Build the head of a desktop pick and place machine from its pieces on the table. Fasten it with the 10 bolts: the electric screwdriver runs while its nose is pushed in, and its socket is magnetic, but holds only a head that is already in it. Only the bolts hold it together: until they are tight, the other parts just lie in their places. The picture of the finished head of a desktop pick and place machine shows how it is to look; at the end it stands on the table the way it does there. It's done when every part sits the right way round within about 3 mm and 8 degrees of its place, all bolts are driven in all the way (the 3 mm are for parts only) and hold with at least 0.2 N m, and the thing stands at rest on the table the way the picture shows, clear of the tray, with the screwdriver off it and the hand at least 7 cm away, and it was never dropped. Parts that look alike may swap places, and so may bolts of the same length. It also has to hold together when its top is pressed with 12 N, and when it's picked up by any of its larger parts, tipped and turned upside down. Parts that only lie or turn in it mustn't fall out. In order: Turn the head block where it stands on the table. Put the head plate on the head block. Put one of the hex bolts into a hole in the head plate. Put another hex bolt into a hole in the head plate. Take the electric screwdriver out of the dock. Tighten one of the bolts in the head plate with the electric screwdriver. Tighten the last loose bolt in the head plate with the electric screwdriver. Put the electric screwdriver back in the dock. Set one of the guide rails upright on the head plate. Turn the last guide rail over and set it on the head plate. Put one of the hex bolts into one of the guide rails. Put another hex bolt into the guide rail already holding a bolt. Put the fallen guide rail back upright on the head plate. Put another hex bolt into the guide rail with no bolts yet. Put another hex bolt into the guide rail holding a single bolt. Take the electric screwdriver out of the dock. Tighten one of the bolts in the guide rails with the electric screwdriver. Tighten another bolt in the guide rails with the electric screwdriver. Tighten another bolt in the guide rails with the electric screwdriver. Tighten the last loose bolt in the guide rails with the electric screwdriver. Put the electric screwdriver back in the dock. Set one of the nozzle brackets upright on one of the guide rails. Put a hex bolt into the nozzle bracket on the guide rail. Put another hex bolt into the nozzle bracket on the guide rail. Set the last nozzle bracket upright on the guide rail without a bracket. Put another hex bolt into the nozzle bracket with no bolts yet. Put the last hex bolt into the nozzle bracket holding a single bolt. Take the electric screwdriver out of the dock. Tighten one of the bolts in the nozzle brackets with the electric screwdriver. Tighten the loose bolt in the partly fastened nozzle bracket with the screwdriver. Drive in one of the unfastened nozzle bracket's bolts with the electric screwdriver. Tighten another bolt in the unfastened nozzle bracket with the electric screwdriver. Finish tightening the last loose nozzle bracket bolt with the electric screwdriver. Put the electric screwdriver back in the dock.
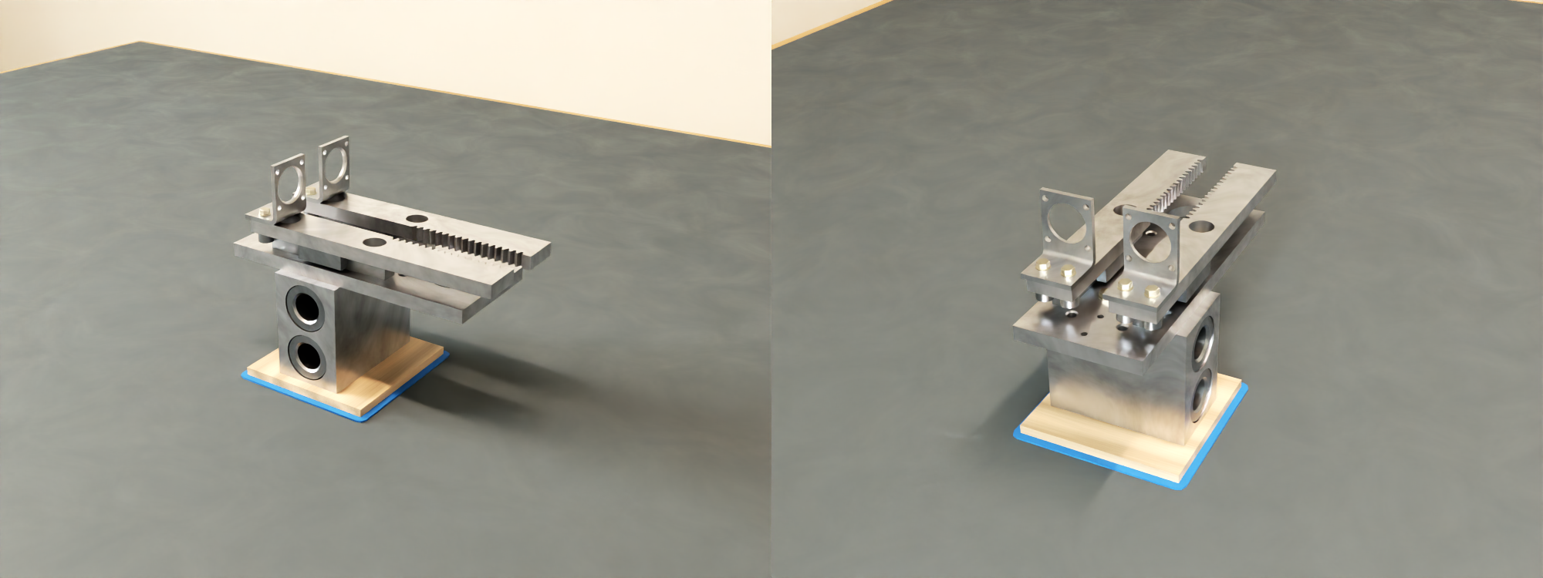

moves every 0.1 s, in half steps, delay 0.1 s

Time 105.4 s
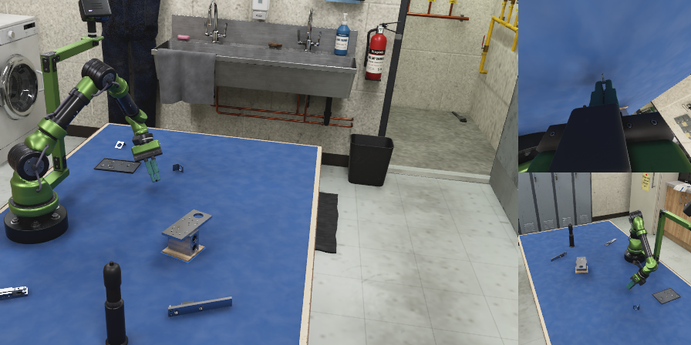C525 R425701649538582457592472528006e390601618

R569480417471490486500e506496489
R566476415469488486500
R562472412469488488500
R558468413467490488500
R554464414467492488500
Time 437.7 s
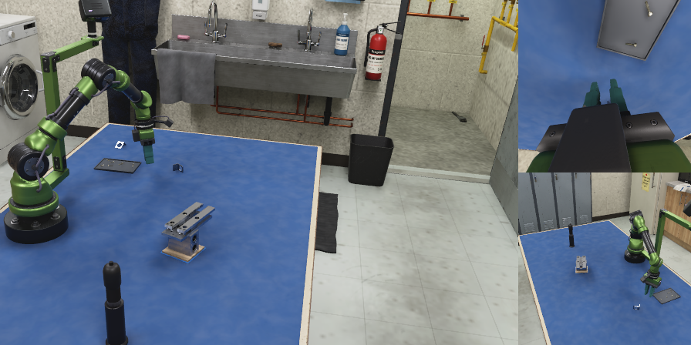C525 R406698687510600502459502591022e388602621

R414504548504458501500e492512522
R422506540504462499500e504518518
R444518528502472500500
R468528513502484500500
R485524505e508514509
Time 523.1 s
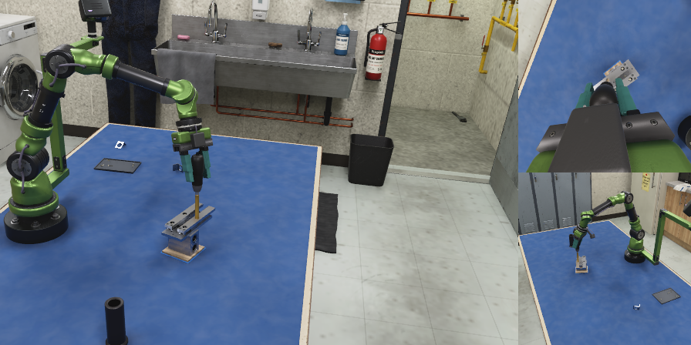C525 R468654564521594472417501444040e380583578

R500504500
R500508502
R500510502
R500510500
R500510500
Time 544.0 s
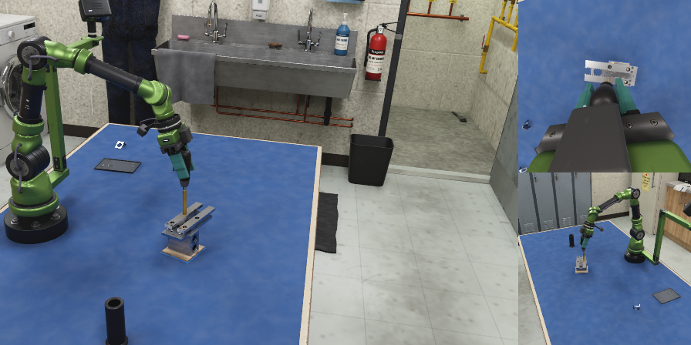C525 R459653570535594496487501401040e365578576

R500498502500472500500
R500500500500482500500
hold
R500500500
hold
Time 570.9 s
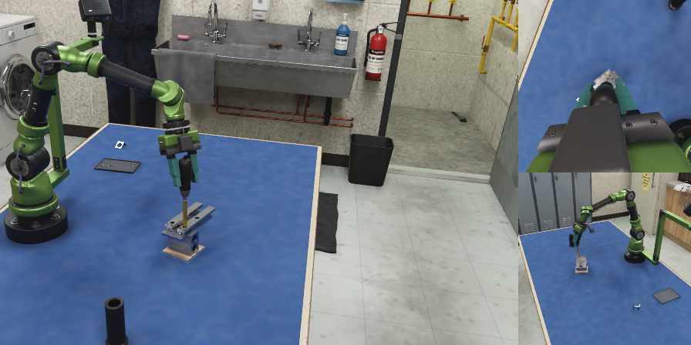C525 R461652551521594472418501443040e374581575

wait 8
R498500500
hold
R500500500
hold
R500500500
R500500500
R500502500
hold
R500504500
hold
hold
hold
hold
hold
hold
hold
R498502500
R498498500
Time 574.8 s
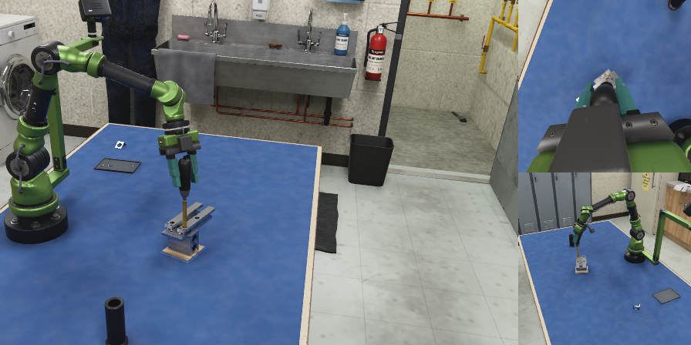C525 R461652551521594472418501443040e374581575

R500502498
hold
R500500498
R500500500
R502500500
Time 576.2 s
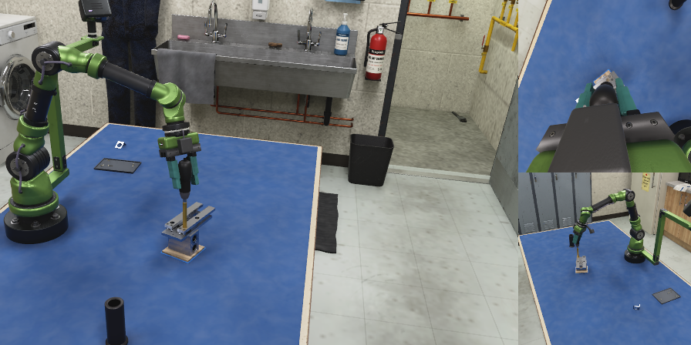C525 R461653551521594472418501443040e374581575

hold
R500498502500492498500
R501498504500480498500
R501498504500474500500
R500498502500472500500
R500500502500472500500
R501500504500472500500
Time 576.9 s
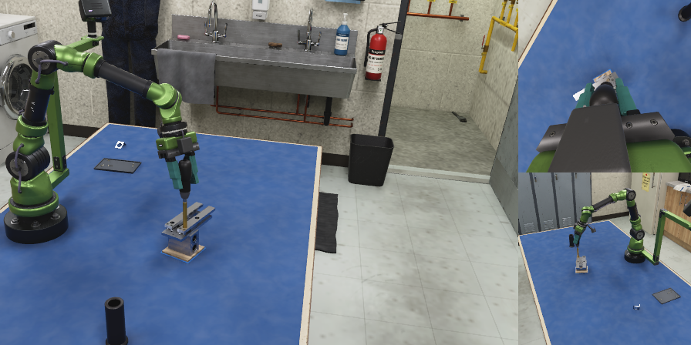C525 R461653551527594477431502428040e371580574

R501500504500472500500
R500500502500472500500
R500498502500472500500
R500496502500472500500
R500496502500472500500
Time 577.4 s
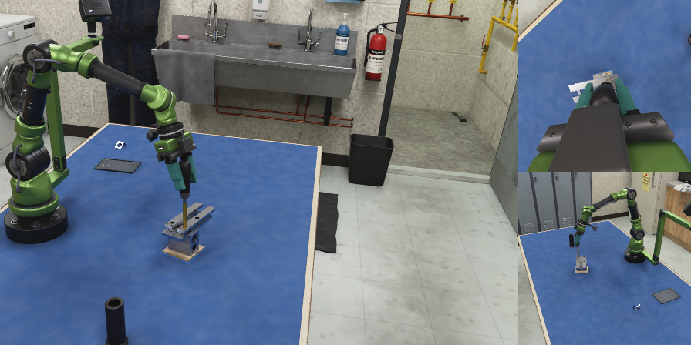C525 R462653552532594484453501412040e369579573

R500498502500472500500
R500500502500472500500
R500498502500472500500
R498498500500470500500
R500498500500472500500
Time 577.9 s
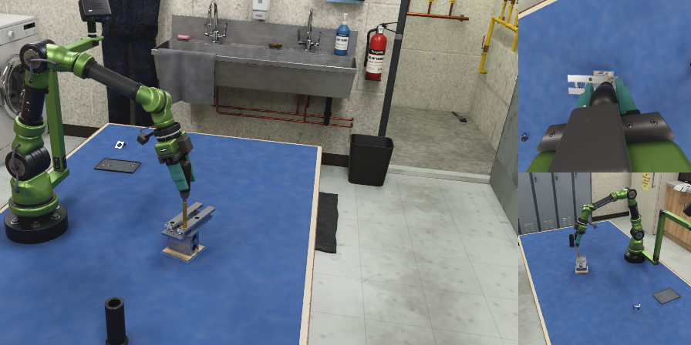C525 R462653552535594493478501402040e368579572

R500500500500472500500
R500500500500472500500
R500500500500480500500
R500502500
R498504500
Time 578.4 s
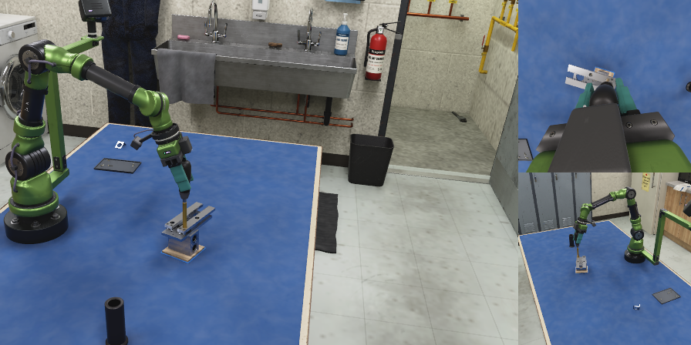C525 R462653552535594501500501400040e368580570

R498508500
R500510500
R500512500
R500512500
R500514500
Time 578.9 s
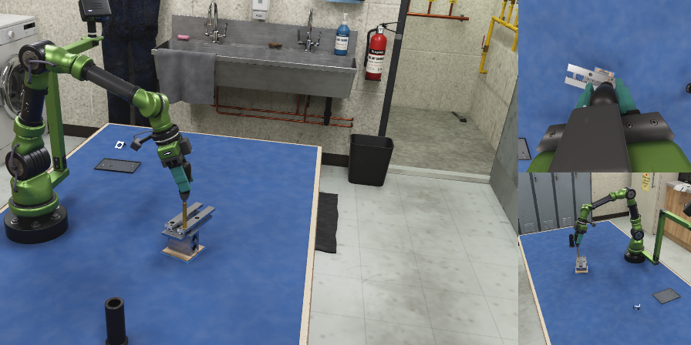C525 R462654553535594501500501400040e369580570

hold
hold
hold
hold
hold
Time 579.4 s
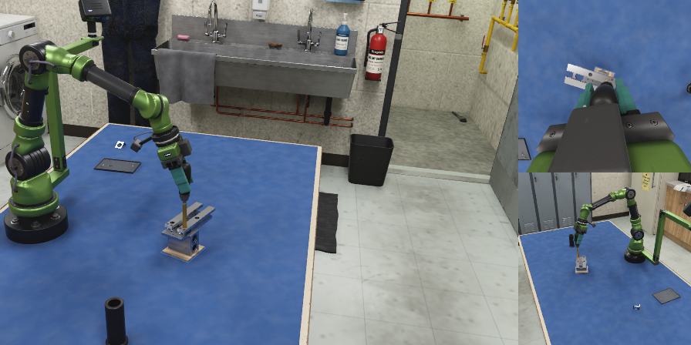C525 R462655553535594501500501400040e369580570

hold
hold
hold
hold
hold
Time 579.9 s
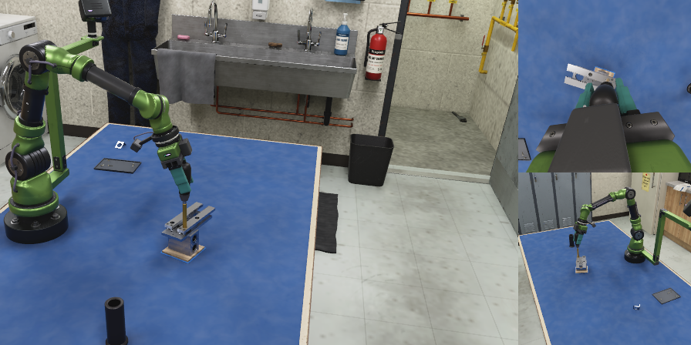C525 R462655553535594501500501400040e369580570

hold
hold
hold
hold
hold
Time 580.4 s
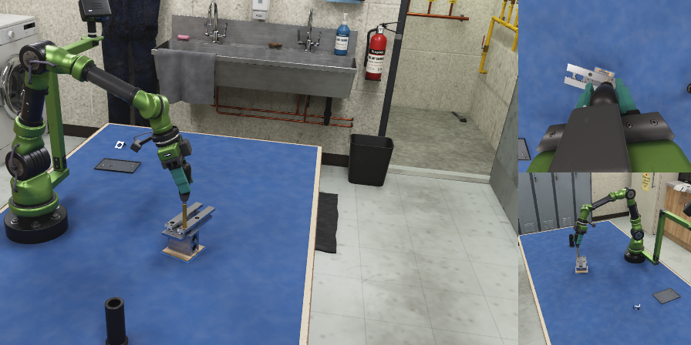C525 R462655553535594501500501400040e369580570

hold
hold
hold
hold
R500508500
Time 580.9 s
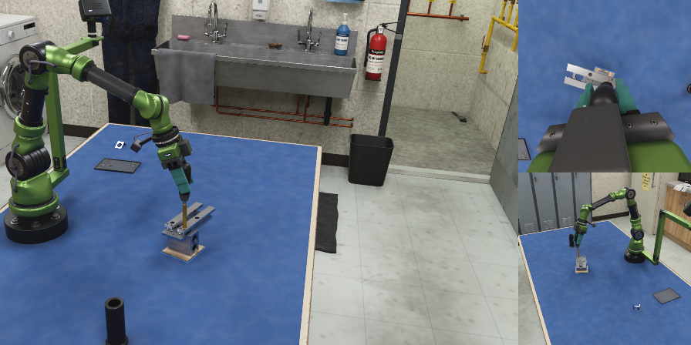C525 R462655553535594501500501400040e369580570

R498512500
R498514500
hold
R500510500
hold
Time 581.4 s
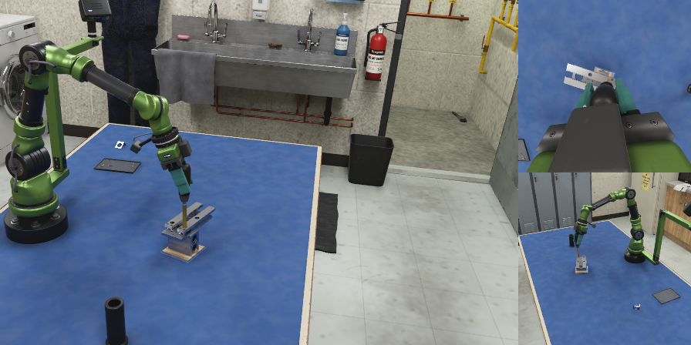C525 R461655553536593501500501400040e369580570

R500512498
hold
hold
hold
R500512500
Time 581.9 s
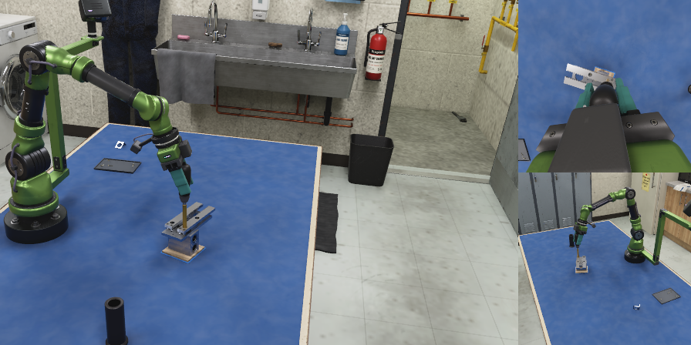C525 R461656552535594501500501400040e369580570

hold
hold
R500510500
hold
hold
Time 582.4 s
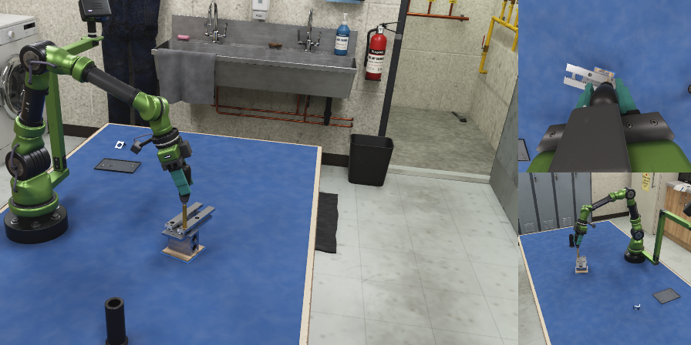C525 R462656553535594501500501400040e369580570

R500512500
hold
hold
hold
hold
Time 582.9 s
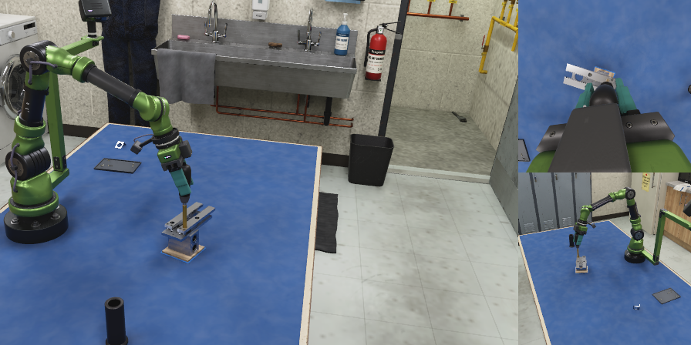C525 R462656553535594501500501400040e369580570

hold
hold
hold
hold
hold
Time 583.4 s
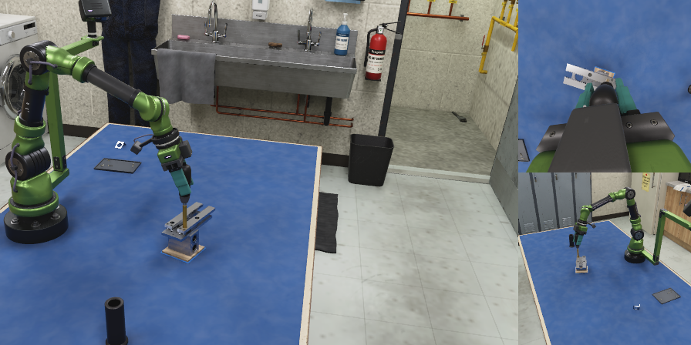C525 R462656553535594501501501400040e369580570

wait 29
R500506500
R500496500
R500482500
R500470500
R500458490500504500500
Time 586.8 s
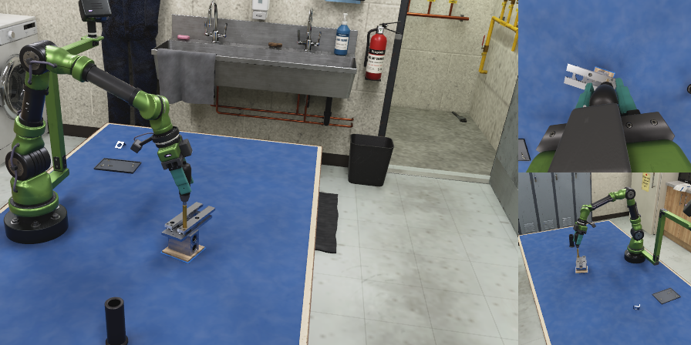C525 R462655553535594501500501400040e369580570

R500462467500512502500
R500470439502524502500
R499480413502536502500
R495486395502542500500
R490488390500542500500
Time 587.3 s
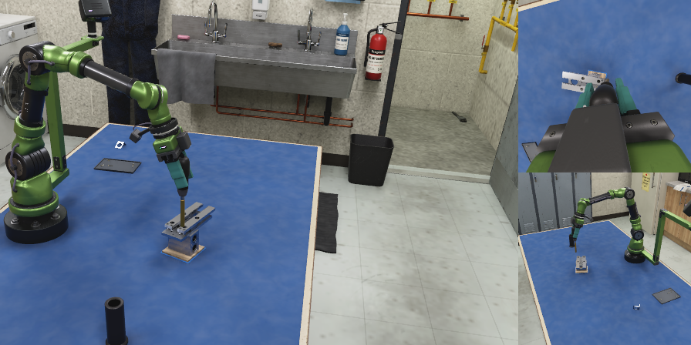C525 R462646540534594496483502401040e370580569

R484488391500542502500
R481494398500542502500e516510468
R476496403500542500500
R470494402500542500500
R464492401500542500500
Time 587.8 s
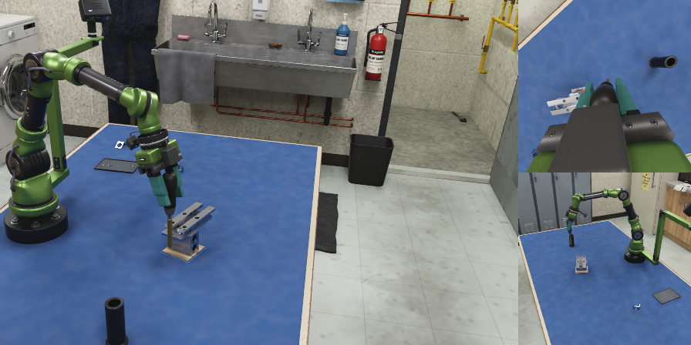C525 R456644509528594483443503418040e375583560

R462496402498542500500
R458498404498542500500
R455496407498542500500
R451494408498540498500
R448494413496540499500
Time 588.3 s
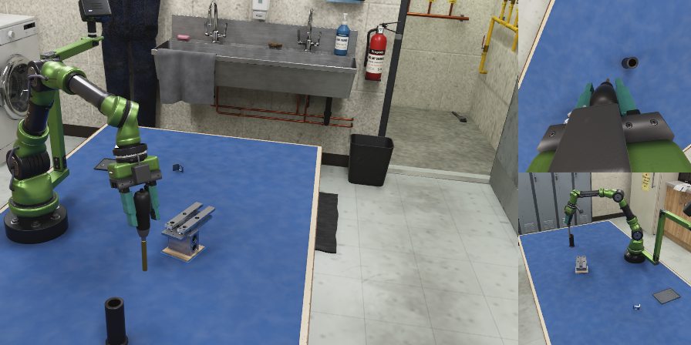C525 R446643485520594474417502444040e378587554

R450498424496536501500
R464504444498526500500
R478510464498516500500
R491512484
hold
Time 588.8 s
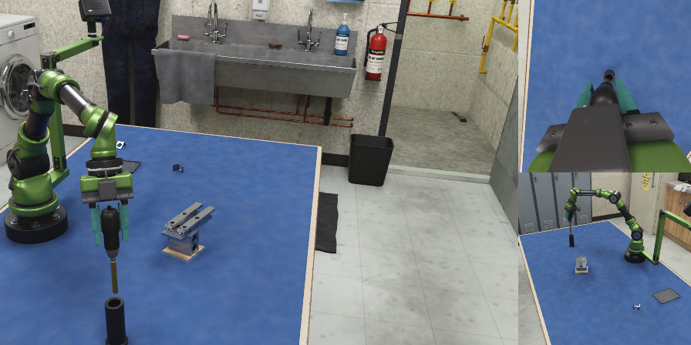C525 R435644467512594467405501469040e381590547

R500502500
hold
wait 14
R500500500
R502510500
R502524502
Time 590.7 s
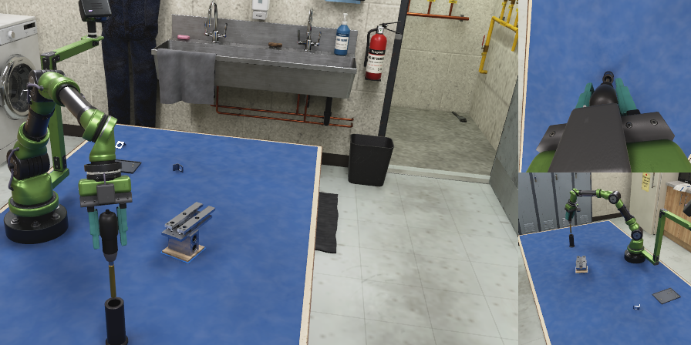C525 R435645466512594467405501469040e381591547

R502540502
R500552502
R500558502
R502556500
R502554498
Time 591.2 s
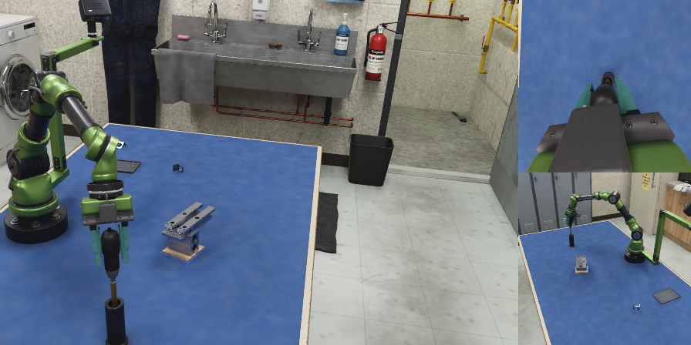C525 R435659467512594467405501469040e382592546

R500554498
R500544500
R500532500
R498520500
R498514500
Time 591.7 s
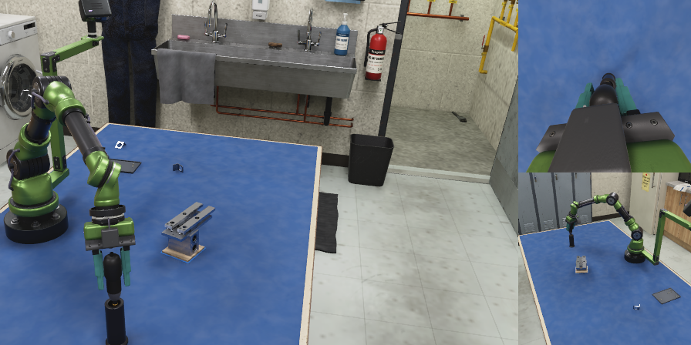C525 R435671466512594467405501469040e384594545

R498508500
R498508500
R498510500
R500514500
R500512502
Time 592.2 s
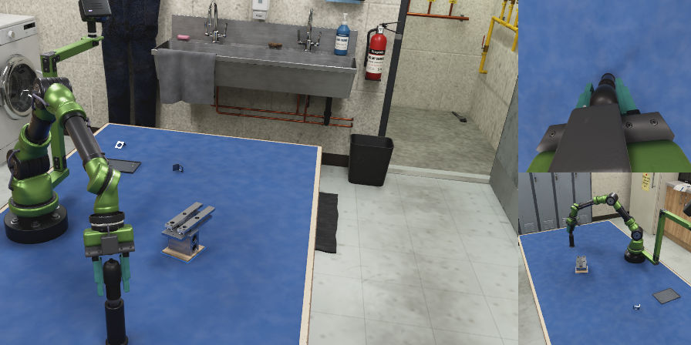C525 R435674466512594467405501469040e384594544

R500506500
R502504500
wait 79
R502504500500500500522
hold
hold
hold
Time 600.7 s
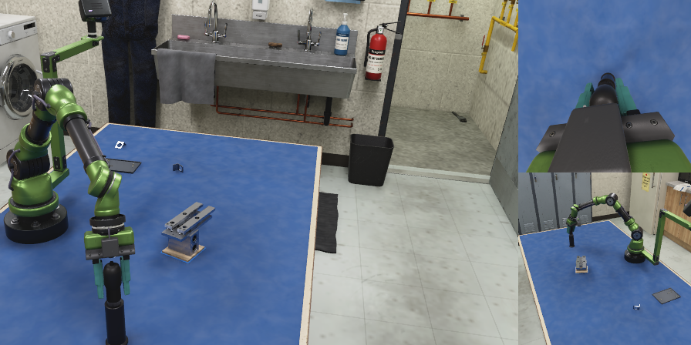C525 R435675467511594467405501470040e385594544

hold
hold
R498500500
R496488503
R497472507
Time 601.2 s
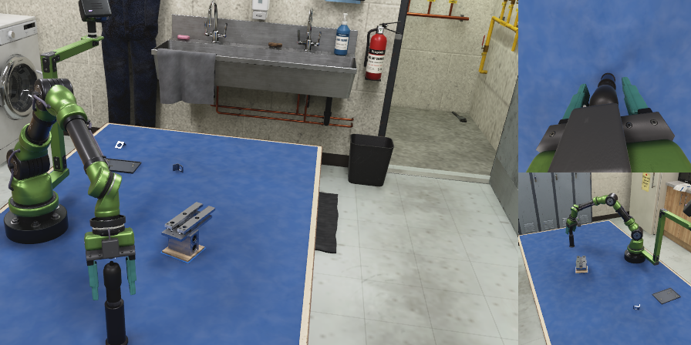C525 R435675467511594467405501469062e385594544

R497454513
R494440520
R494426530500498500500
R500422541500494500500
R528446556503480504500
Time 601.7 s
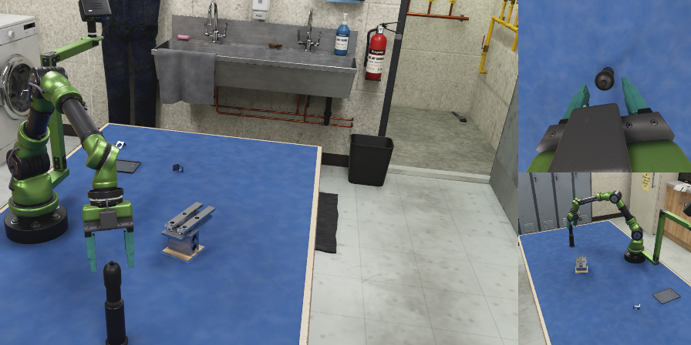C525 R434657474512594467405501467062e379588552

R558478566503466505500
R575500570504458507500
R575510570504456507460
R574516575503454505460
R571518577503454505460
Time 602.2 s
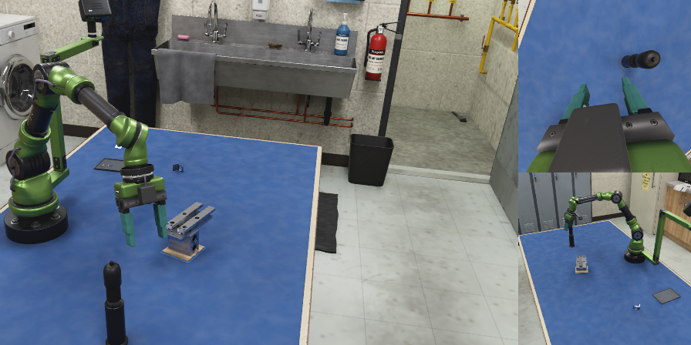C525 R450656490517595475421497438062e381588554

R567520580503456505462
R563520581503456505500
R556522583505456505500
R552520585505456503500
R551522590503456504500
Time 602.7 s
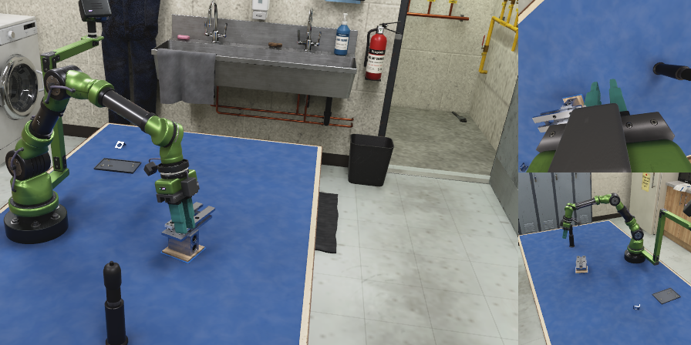C525 R467661513520597486454497411020e388591556

R550522594503456504500
R542520598503456504500
R536518599503456504500
R532522600504456501500
R528528598504456501500
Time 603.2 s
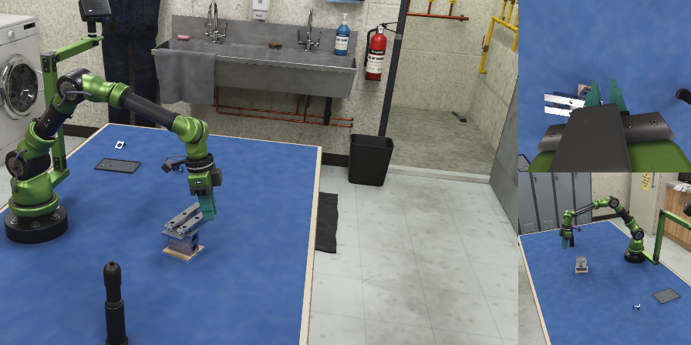C525 R480668542521598498499499400020e395594560

R526528599505456503500
R525522603504456501500e524518507
R521518604504456501500
R517516603504456501500
R509514606504456501500
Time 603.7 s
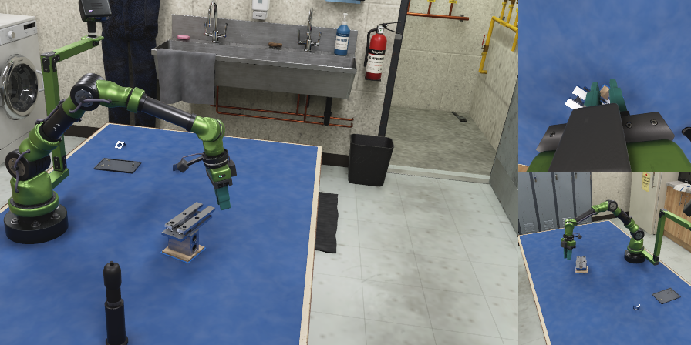C525 R486674570517598510540502408020e401598564

R503514604504456501500
R501514604506456499500
R501518604506456499500
R495516605506456499500
R487516607506456501500
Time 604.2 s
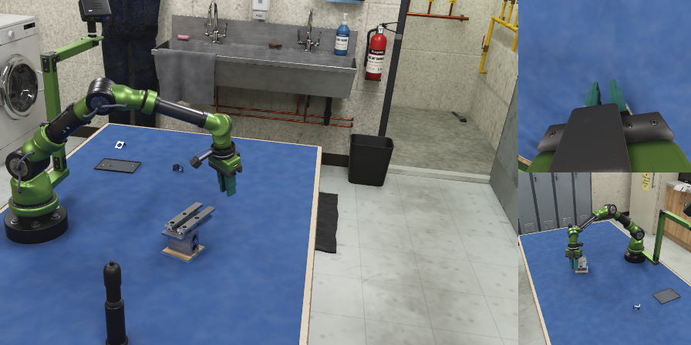C525 R486678599510597520574506433020e407603570

R481514606506458499500
R476516605508458498500
R472518604508456498500
R468518602508456500500
R463514599508458498500
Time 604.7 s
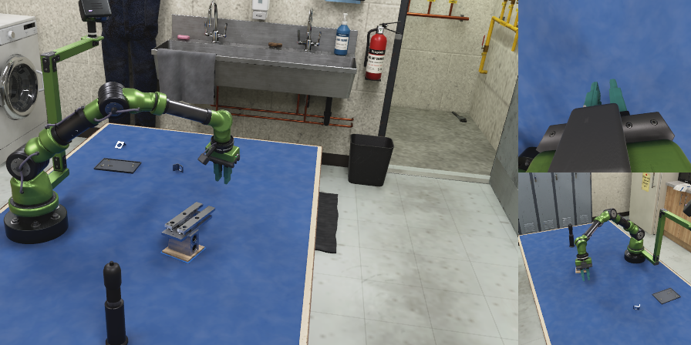C525 R480682625502596528593508465020e410607576

R460510596508458498500
R456512597510458498500
R452516595510458498500
R446516595510458500500
R443514593510458500500
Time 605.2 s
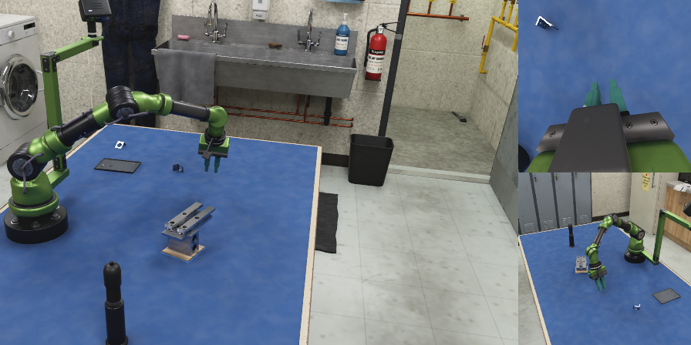C525 R468686651490593534600508505020e413611585

R443512589512460500500
R442510585512460500500
R435506583512458498500
R429504582512458498500
R426506578512460500500
